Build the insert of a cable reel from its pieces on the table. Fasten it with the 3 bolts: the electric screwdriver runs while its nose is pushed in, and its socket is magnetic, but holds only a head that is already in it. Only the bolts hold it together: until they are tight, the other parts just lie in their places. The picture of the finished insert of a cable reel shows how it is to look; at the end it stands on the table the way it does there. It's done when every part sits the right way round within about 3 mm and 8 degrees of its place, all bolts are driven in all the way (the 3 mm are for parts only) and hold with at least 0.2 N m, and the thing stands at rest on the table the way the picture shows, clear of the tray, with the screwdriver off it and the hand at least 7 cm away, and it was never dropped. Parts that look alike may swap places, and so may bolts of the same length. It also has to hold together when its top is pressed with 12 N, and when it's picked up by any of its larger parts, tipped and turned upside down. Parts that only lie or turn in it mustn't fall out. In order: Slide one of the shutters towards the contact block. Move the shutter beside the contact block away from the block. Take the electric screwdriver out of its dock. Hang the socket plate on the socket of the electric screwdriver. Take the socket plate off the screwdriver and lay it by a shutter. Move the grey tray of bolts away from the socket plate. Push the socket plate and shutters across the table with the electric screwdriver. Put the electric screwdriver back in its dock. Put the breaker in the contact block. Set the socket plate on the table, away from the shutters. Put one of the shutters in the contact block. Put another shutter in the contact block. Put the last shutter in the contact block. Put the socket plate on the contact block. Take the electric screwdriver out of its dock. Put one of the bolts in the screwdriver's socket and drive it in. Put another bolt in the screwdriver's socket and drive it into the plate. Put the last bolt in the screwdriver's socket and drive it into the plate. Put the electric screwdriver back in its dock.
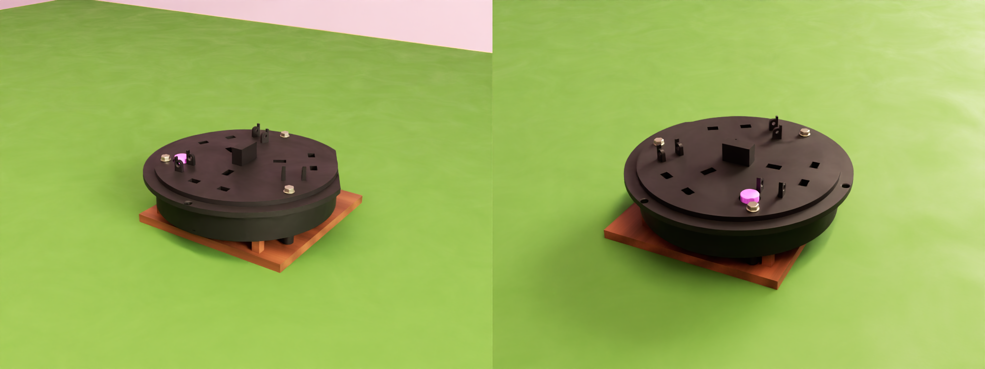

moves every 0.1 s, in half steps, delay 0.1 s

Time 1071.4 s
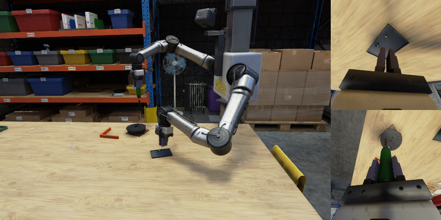C518 R453574594500600500554500416030e510508649 L492641510491599491571501430008e555611459

L502522499499476502500
L502522501500486500500
L500516500
L500510500
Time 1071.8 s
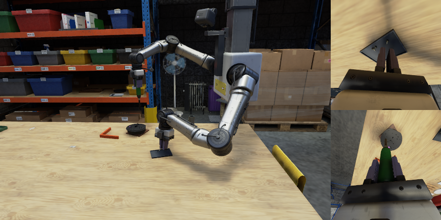C518 R453574594500600500554500416030e510508649 L493646510492599489582500443008e556613461

hold
hold
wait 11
L498502501
L498506501
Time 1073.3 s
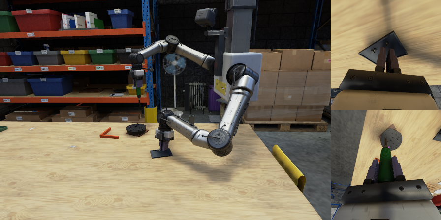C518 R453574594500600500554500416030e510508649 L493646510492599489582500442008e556613461

L498508501
L500512500500502500500
L500512500
L499512502
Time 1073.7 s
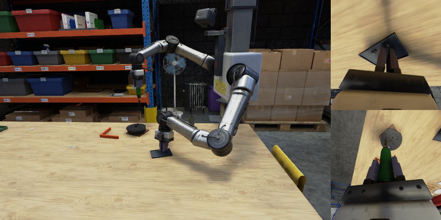C518 R453574594500600500554500416030e510508649 L492648510492599489581500442008e557614461

L499510502
hold
L500502500
hold
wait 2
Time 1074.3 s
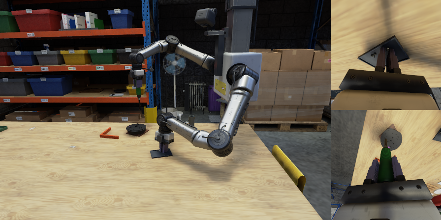C518 R453574594500600500554500416030e510508649 L492650510492599489581500442008e557614462

hold
L500502500500500500497
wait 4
L498502499500500500497
hold
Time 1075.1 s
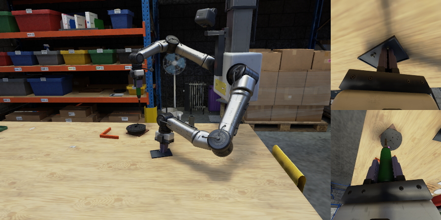C518 R453574594500600500554500416030e510508649 L493650510492599489581500442002e557614462

hold
hold
hold
hold
L500502500
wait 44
L500496500
L499490502
L496480507504498499500
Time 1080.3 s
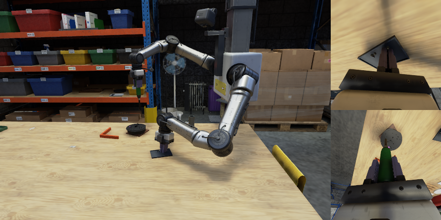C518 R453574594500600500554500416030e510508649 L493649510492599489581500442002e556614462

L491474518512496495500
L482470537522492489500e474498520
L473472555531488485500e462492525
L463476575543482480500e455494538
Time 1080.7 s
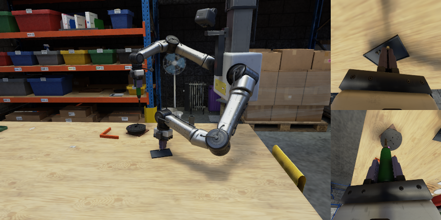C518 R453574594500600500554500416030e510508649 L490644516497600500584502445002e551613465

L457478590550478476500
L453480597555478473500
L452482601557478474500
L450480601558476476500
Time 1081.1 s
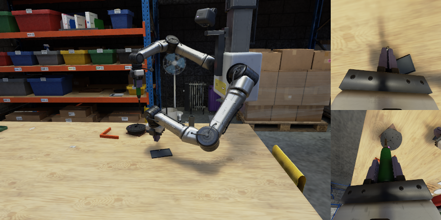C518 R453574594500600500554500416030e510508649 L481640535513592537592503460002e543616480

L449480598557476480500
L449482596558478485500
L449482598561478489500
L447480598562476492500
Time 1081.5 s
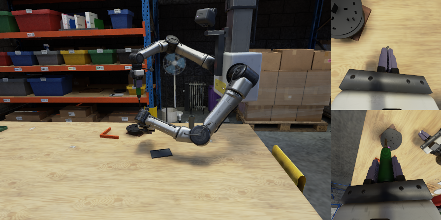C518 R453574594500600500554500416030e510508649 L470635556516566574597503477002e539619497

L445474595562476494500
L446474593560476493500
L449478590557478495500
L457482582549480496500
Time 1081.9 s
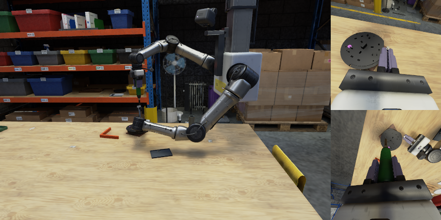C518 R453574594500600500554500416030e510508649 L459630577504526597600502495002e536620516

L467484570536484497500
L477486554523488498500
L487490542513494499500
L494494529
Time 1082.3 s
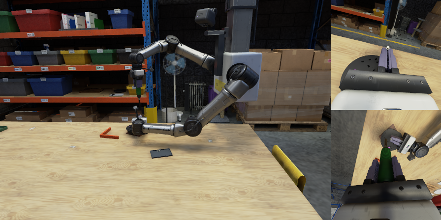C518 R453574594500600500554500416030e510508649 L453627590495501600600500505002e535618527

L496496522502498501500
L498498514
L499500510
L501500504
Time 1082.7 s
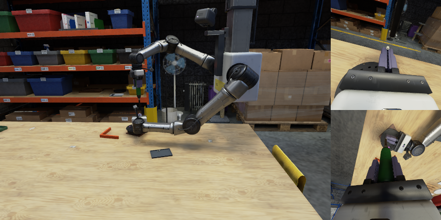C518 R453574594500600500554500416030e510508649 L453626595493500600600500507002e534617530

hold
hold
L500500500
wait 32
L500500500500500500509
L500498500
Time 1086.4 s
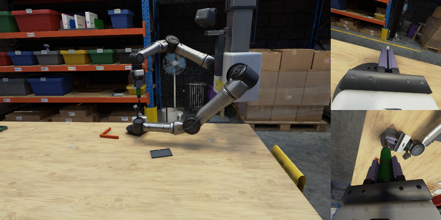C518 R453574594500600500554500416030e510508649 L453626595494500600600500506002e534617530

L500496500
L502492501
L506488502500500500509
L506486502
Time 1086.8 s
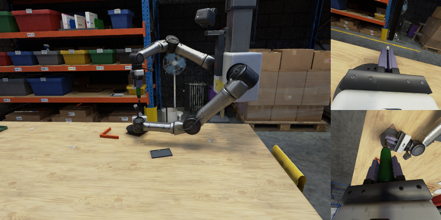C518 R453574594500600500554500416030e510508649 L453624595494500600600500506003e535618530

L506484502
L504486501
L502492501
L502496501
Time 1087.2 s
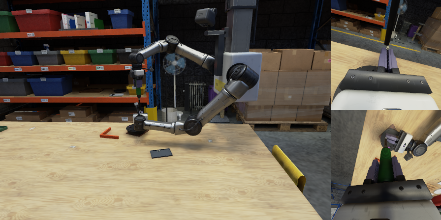C518 R453574594500600500554500416030e510508649 L454622596494500600600500506003e536619529

L499498502
hold
hold
hold
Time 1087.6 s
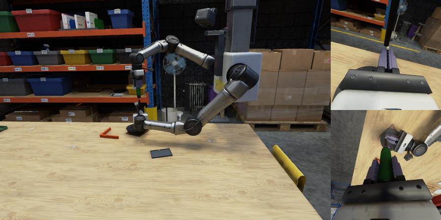C518 R453574594500600500554500416030e510508649 L454621596494500600600500506003e536619530

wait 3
L500498500
L500494500
L501492498
L500490500
L498488499
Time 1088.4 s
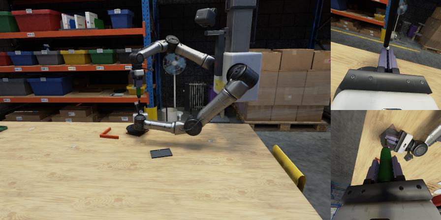C518 R453574594500600500554500416030e510508649 L455621596494500600600500506003e537619529

L498488501502500501509
hold
L500494500
hold
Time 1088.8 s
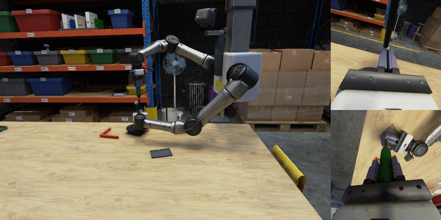C518 R453573594500600500554500416030e510508649 L454619596494500600600500506003e536619529

L496498499
L492498500
L492498500
L494498500
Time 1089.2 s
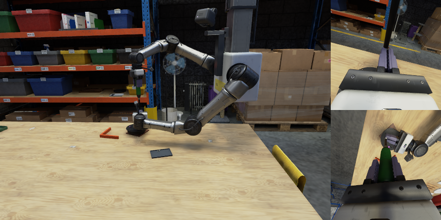C518 R452573594499600500554500416030e510508649 L454619596494500600600500506003e535618529

hold
L498498499
L499498498
L501498496
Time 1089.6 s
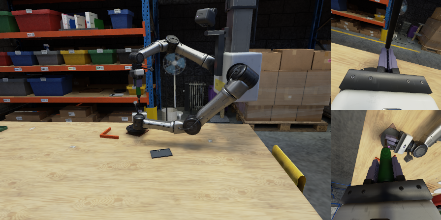C518 R453573594499600500554500416030e510508649 L453619595494500600600500506003e535618529

L503498497
R500504500502500501500 L504498499
R499504502 L503498503
L503498505
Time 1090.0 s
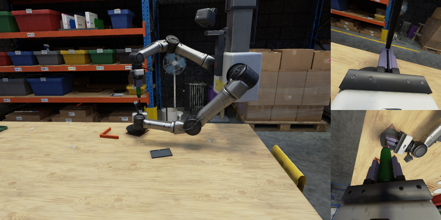C518 R453574594501600499554499416030e510508649 L454619595493500600600500507003e536618529

L500498506
L497498503
L495496503
L496496501
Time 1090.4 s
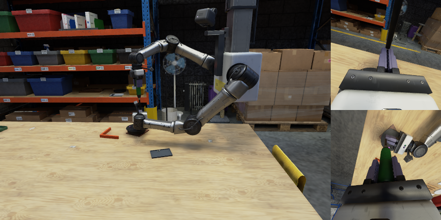C518 R453574594500600500554500416030e510508649 L453619596493500600600500507003e535618530

L497498497
hold
L501498496
L502496499
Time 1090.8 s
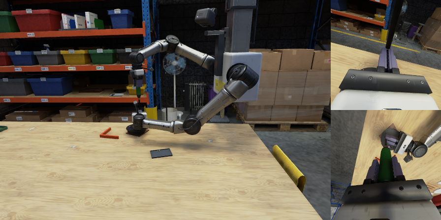C518 R453574594500600500554500416030e510508649 L453619596494500600600500506003e535618529

L502494499
L500492500
L498490499
L498488499
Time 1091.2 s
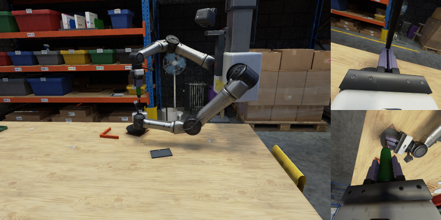C518 R453573594500600499554500416030e510508649 L453619595494500600600500506003e535618529

L500490500
hold
hold
L499498502
